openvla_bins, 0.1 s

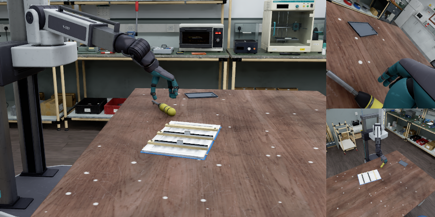R 3 -54 1509, 0 96 26, 91 -11 40, 60, tips 15 9 122, 21 84 123, 4 84 123, -12 85 120, -28 86 105. Base. Camera 1165, 0 -97 -26

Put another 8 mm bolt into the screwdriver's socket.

130 129 123 128 128 128 158 128 128 128 128 129 128 128 128 128 128 128 128 128 128 128 128 128 128
